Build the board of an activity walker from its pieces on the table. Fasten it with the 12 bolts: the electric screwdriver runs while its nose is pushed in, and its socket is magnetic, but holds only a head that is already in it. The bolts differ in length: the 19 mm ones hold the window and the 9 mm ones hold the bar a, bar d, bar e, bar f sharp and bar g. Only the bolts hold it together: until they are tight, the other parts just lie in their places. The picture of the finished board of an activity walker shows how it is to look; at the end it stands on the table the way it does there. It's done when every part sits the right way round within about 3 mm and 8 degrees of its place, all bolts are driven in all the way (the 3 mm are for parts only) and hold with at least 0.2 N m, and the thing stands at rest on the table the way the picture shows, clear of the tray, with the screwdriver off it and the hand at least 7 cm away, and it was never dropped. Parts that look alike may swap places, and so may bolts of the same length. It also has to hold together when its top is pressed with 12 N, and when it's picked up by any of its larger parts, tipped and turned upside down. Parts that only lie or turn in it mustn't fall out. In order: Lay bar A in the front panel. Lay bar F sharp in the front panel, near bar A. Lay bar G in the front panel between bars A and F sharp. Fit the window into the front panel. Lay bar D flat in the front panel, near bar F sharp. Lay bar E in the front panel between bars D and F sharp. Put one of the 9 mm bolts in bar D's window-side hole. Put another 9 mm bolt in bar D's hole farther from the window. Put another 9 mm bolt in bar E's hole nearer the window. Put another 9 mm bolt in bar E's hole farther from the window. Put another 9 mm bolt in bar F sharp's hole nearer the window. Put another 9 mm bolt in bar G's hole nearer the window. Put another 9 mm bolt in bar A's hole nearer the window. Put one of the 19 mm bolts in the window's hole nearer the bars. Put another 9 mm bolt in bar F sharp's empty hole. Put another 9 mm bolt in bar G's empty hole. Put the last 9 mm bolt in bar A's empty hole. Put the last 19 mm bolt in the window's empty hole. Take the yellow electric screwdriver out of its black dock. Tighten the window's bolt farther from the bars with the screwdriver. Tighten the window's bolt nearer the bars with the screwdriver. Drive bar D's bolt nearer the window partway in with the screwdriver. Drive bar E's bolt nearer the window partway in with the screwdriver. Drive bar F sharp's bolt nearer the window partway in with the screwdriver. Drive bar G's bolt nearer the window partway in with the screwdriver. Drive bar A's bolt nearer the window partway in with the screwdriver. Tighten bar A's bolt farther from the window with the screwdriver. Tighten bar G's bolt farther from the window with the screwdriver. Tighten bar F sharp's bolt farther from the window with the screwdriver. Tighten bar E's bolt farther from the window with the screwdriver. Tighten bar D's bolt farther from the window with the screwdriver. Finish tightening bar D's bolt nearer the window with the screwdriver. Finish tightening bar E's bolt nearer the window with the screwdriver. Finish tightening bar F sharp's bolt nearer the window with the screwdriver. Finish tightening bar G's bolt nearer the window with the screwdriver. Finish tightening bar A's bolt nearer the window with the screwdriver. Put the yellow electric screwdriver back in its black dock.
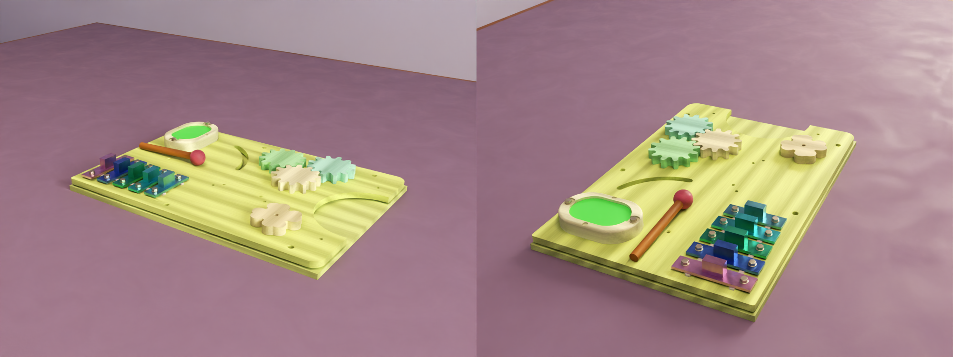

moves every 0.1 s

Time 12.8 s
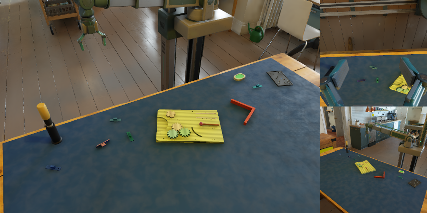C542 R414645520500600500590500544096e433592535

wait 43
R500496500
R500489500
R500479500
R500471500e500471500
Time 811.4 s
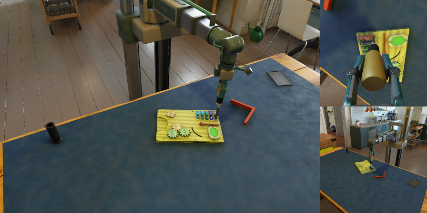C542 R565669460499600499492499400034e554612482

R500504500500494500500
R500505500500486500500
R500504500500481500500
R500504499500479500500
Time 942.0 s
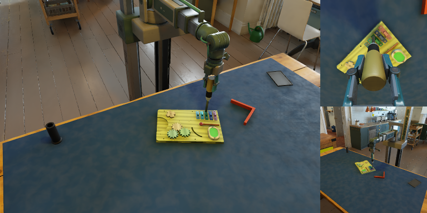C542 R554670471501600501572500431034e544613493

hold
hold
hold
hold
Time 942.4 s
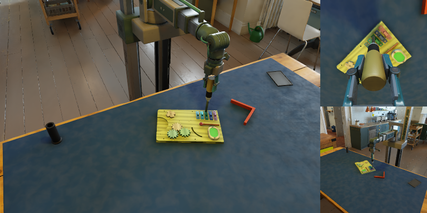C542 R554670471501600501572500431034e544613493

R499504500
hold
hold
hold
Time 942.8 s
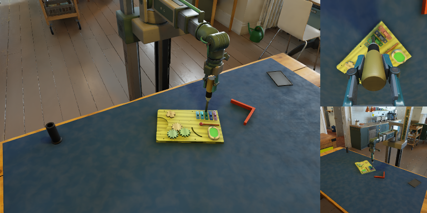C542 R554670471501600501572500431034e543613493

hold
R500503500
hold
hold
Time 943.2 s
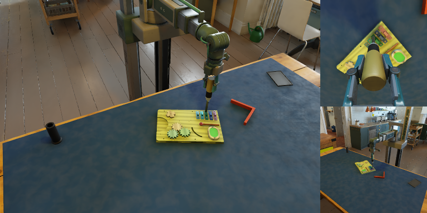C542 R554670471501600501572500431034e544613493

hold
hold
hold
R499504500
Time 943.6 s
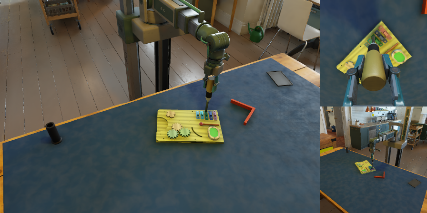C542 R554670471501600501572500431034e544613493

hold
hold
hold
R500503500
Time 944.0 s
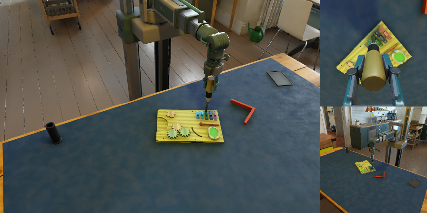C542 R554671471501600501572500431034e543613493

hold
hold
hold
hold
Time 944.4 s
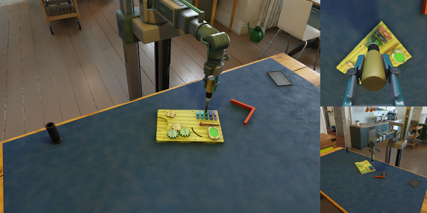C542 R554671471500600501572500431034e544613493

hold
hold
R499503499500500501500
hold
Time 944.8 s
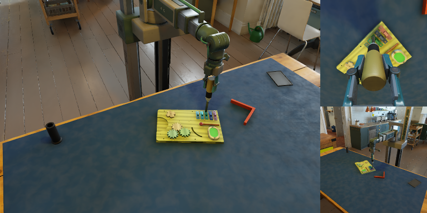C542 R554671471501600501572500431034e544613493

hold
hold
R500503500
hold
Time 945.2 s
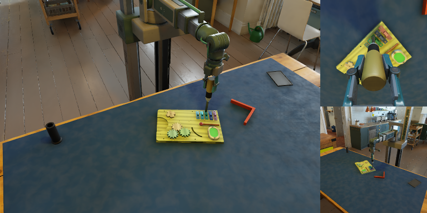C542 R554671471501600501572500431034e543613492

hold
hold
hold
hold
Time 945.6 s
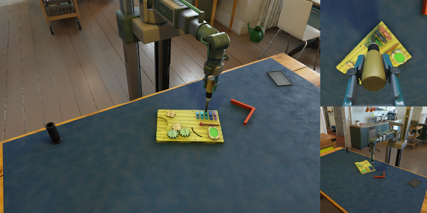C542 R554671471500600501572500431034e544613493

hold
hold
hold
hold
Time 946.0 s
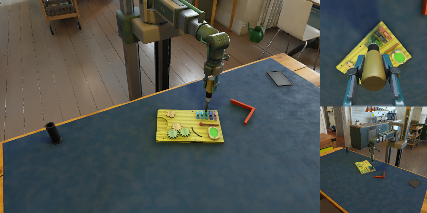C542 R554671471500600501572500431034e544613493

hold
hold
hold
hold
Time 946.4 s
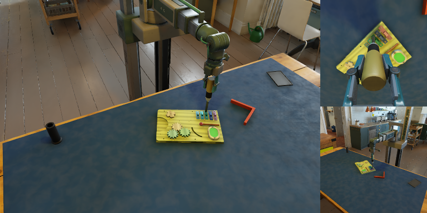C542 R554671471500600501572500431034e544613493

hold
hold
hold
hold
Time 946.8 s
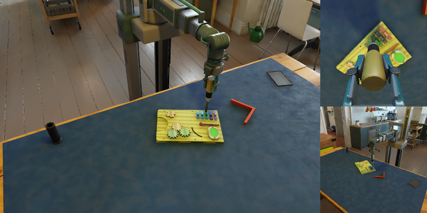C542 R554671471500600501572500431034e544613493

hold
hold
hold
hold
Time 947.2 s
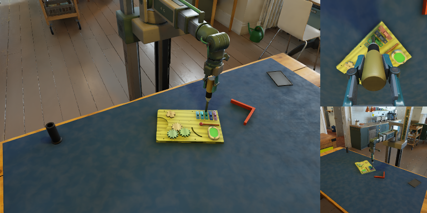C542 R554671471500600501572500431034e544613493

hold
hold
hold
hold
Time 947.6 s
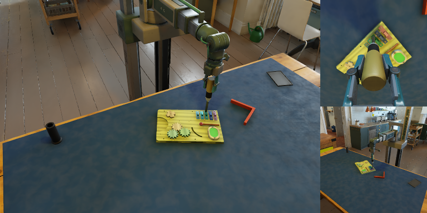C542 R554671471500600501572500431034e544613493

hold
hold
hold
hold
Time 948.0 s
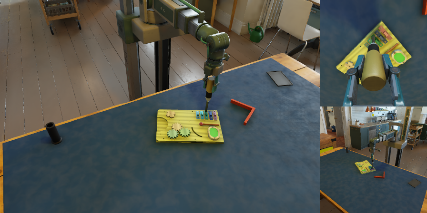C542 R554671471500600501572500431034e544613493

hold
hold
hold
hold
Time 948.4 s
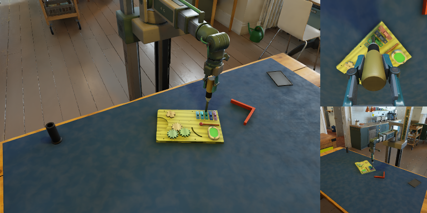C542 R554671471500600501572500431034e544613493

hold
hold
hold
hold
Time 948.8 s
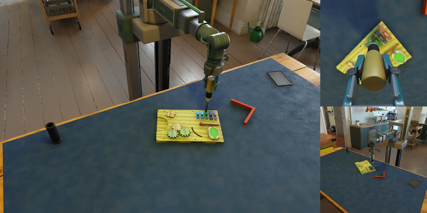C542 R554671471500600501572500431034e544613493

hold
hold
hold
hold
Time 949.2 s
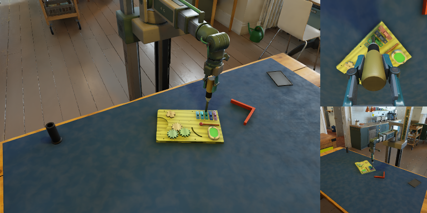C542 R554671471500600501572500431034e544613493

hold
hold
hold
R499502500
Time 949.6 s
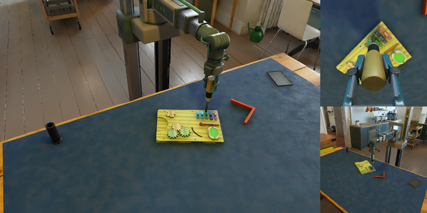C542 R554671471500600501572500431034e544613493

R499501500
R500499499
R502498499500500502500
R505498495502500504500
